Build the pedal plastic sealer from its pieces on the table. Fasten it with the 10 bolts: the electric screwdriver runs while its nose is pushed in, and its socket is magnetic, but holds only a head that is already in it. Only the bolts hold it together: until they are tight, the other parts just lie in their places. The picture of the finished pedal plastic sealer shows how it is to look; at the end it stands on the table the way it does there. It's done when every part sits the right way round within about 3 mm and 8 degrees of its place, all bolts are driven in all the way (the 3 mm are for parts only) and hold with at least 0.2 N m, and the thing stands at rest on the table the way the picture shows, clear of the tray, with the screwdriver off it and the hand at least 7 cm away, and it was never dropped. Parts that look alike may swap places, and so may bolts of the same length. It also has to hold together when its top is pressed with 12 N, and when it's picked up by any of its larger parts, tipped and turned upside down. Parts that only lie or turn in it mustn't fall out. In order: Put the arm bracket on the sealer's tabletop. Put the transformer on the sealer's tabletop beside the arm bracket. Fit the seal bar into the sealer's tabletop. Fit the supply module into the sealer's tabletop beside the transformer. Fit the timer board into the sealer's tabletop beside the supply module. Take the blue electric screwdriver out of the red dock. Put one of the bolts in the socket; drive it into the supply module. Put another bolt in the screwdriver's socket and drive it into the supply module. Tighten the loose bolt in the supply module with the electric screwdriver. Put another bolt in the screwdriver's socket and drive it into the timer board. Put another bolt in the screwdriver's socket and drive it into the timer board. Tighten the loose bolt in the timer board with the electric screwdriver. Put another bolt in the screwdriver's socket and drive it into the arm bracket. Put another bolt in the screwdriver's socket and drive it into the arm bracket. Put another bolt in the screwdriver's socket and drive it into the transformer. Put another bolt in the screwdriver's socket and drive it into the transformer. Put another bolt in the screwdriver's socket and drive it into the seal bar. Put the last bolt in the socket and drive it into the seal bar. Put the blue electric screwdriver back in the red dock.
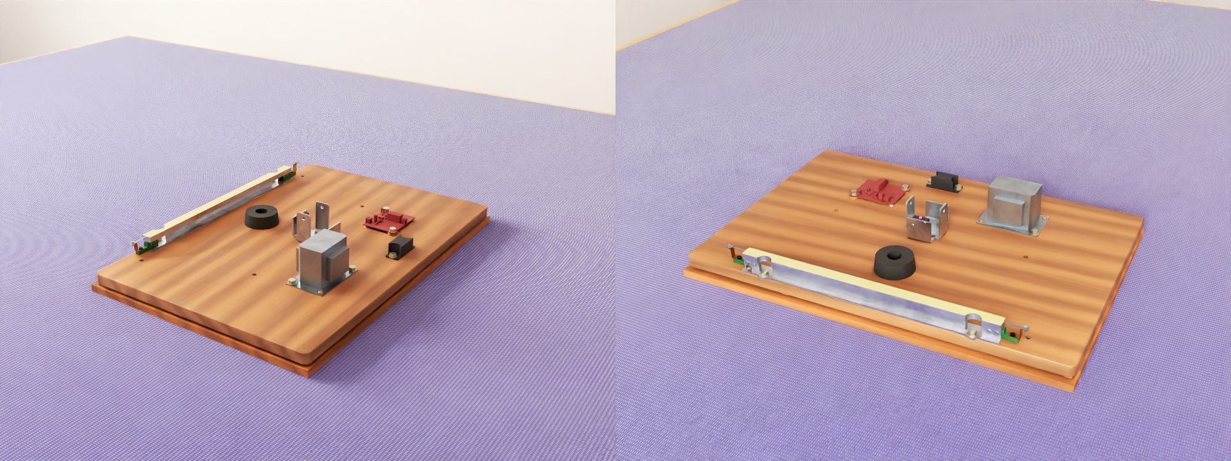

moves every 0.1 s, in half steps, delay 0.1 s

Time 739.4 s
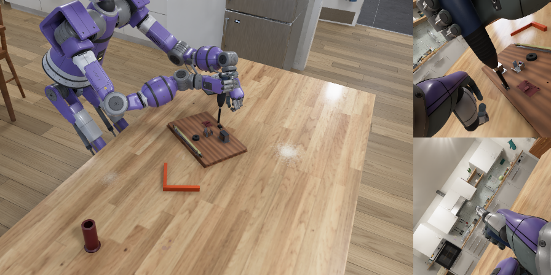C538 R542673582589492544544498410000t565595580i522545582m505542580r489539578e423696552 L543718589500600500457500590002t518465607i518441608m506457574r490460566e480687658

hold
hold
hold
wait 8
R501500502
hold
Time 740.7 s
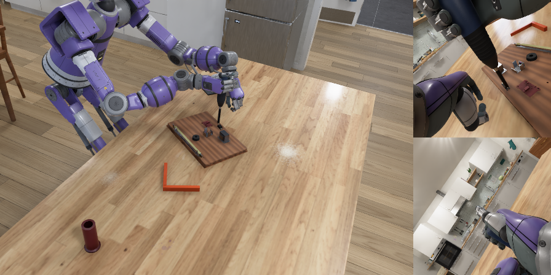C538 R542674582589492544544498410000t565595580i522545582m505542580r489539578e423696552 L543718589500600500457500590002t518465607i518441608m506457574r490460566e480687658

R501504502
R500506500
R500506500
hold
hold
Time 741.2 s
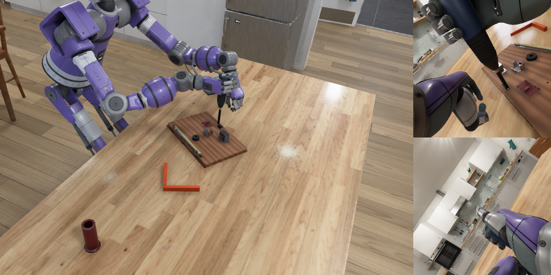C538 R542675582589492544544498410000t565595580i522545582m505542580r489539578e423697553 L543718589500600500457500590002t518465607i518441608m506457574r490460566e480687658

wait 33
R499500498
hold
R500502500
R500502500
R500502500
R500502500
